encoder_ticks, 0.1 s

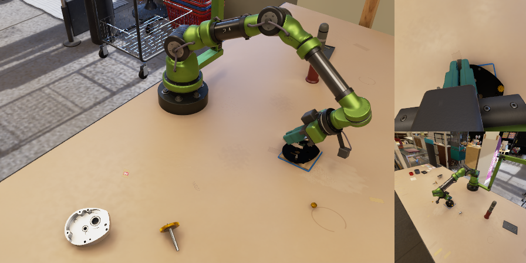R joints -15 60 -27 64 -32 129 118, 407 0 66, -68 -7 -73, -9 100 0, 7. Camera 749 -820 841, -48 57 -66, 77 64 0
1875,2726,1746,2781,1684,3511,3395,7

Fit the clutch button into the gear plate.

1879,2738,1746,2778,1696,3501,3404,0
